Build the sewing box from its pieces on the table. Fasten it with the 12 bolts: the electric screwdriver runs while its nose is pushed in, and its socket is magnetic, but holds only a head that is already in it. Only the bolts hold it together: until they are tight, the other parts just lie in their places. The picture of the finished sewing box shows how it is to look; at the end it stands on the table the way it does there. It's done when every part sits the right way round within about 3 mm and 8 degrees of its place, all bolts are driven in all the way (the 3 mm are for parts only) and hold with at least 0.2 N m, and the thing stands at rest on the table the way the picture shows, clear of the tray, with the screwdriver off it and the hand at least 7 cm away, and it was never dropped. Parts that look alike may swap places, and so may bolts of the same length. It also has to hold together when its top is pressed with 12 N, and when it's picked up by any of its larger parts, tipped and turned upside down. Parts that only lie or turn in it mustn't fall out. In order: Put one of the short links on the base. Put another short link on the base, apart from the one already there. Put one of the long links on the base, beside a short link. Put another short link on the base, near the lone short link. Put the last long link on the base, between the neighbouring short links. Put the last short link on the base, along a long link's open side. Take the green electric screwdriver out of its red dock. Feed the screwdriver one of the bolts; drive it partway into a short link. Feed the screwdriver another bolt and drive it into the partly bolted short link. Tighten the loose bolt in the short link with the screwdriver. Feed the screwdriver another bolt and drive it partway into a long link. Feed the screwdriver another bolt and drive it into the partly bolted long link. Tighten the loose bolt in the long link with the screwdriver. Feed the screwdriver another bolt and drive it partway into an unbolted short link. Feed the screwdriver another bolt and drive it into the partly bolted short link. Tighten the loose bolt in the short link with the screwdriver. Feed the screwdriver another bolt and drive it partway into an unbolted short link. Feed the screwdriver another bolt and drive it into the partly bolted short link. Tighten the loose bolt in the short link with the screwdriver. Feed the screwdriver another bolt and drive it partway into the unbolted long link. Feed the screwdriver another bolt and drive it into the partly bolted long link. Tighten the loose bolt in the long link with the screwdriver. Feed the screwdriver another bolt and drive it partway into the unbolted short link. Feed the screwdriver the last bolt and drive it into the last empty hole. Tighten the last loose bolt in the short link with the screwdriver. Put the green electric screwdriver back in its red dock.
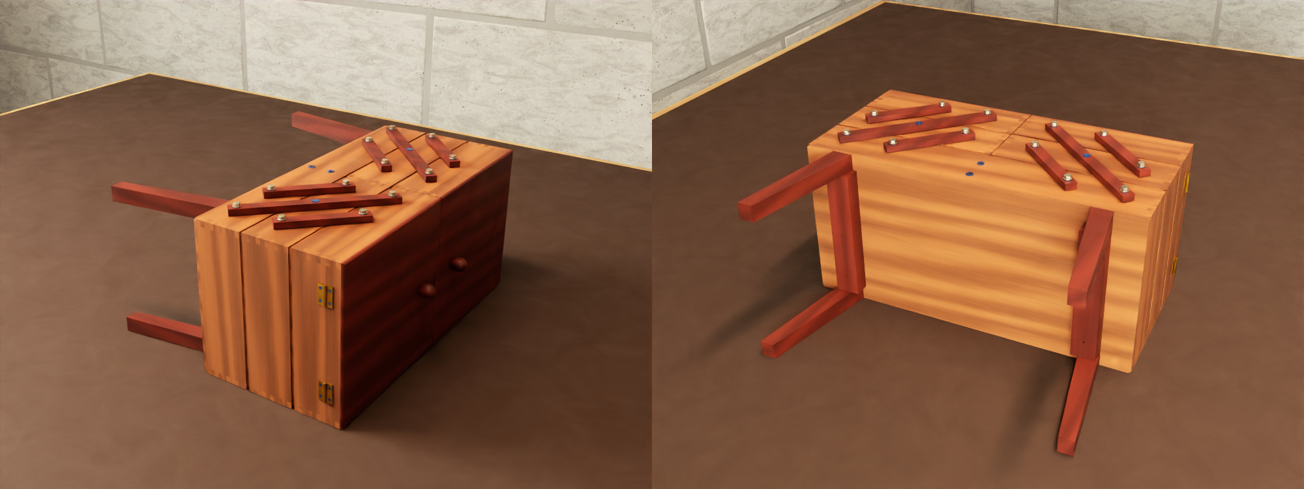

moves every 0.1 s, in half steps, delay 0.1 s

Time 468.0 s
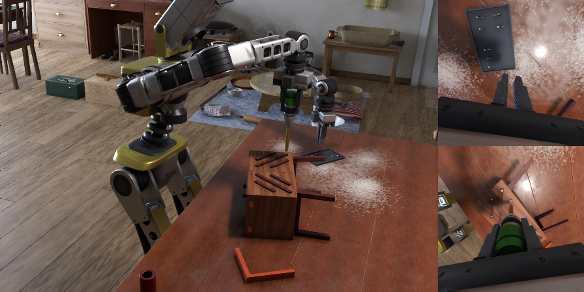C524 R559635628500600500587500450037e501585585 L604693701500600500531500405011e556625754

L522514518500436500500
L526510515501436498500
L523514516500436500500
L523512516500436500500
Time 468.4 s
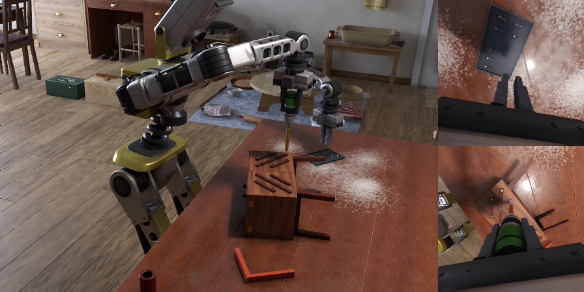C524 R559635628500600500587500450037e501586585 L608696705500600500572500431011e557625753

L521512515500434500500
L520512514500434500500
L520512514500436500500
L521512515500438500500
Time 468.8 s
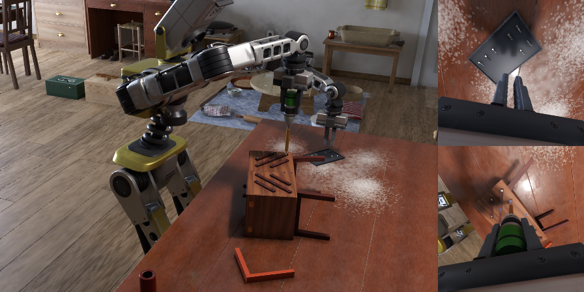C524 R559635628500600500587500450037e501586585 L613699708500600500596500473011e558626751

L521514515500438500500
L520514517500436500500
L521514515501438498500
L521512515501442498500
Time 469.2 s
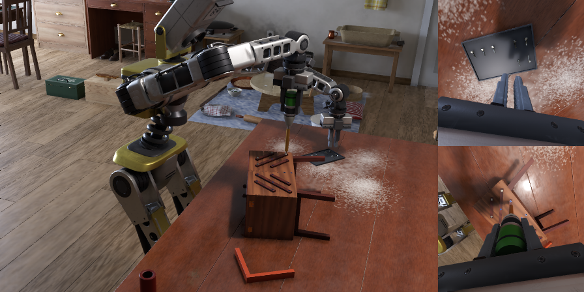C524 R560635628500600500587500450037e501586585 L618702712500600500598500520011e559628749

L519514511500452500500
L512518507500468500500
L505518503500484500500
L502514501500494500500
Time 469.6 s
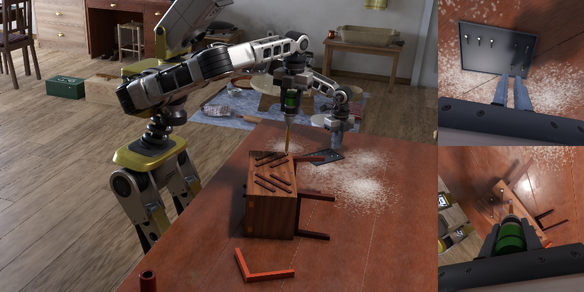C524 R560635628500600500587500450037e501586585 L621705714500600500588500548011e560630746

L500510500
hold
hold
hold
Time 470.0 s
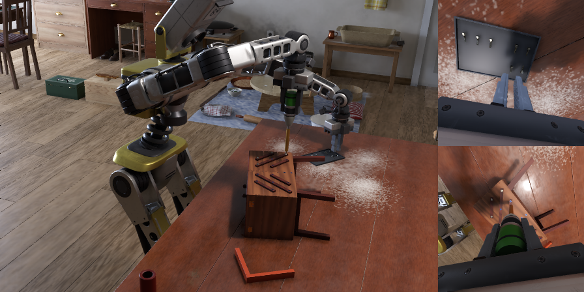C524 R559635628500600500587500450037e501586585 L621707714500600500587500549011e560630746

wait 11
R501500503
R502506504
R504514505
R503518507
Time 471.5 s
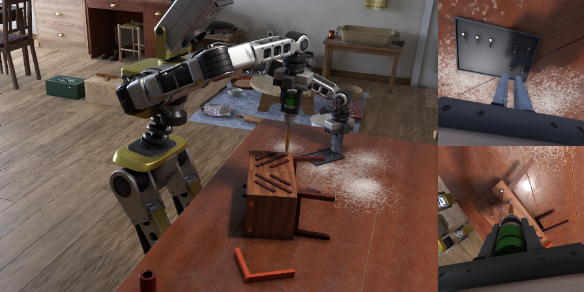C524 R560636628500600500587500450037e502587586 L621707714500600500587500549011e560630746

R501516505
R500512504
R499506502
R500502500
